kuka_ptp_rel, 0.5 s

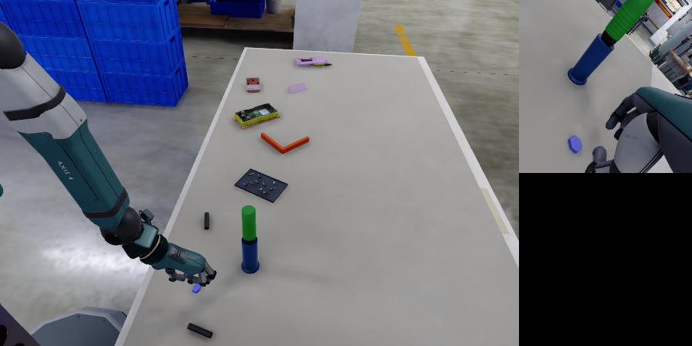R joints 89 54 115 -26 -1, 82 -512 814, -1 0 -100, 3 -100 0, 17, tips 17 24 107, 17 70 108, 6 44 74. Torso joints 710. Base. Camera -341 -731 1551, 74 10 -66, 14 -99 0

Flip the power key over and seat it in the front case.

PTP_REL {A1 -0.61, A2 3.25, A3 -1.68, A4 -1.54, A5 0.08}
GRIP(17.8)
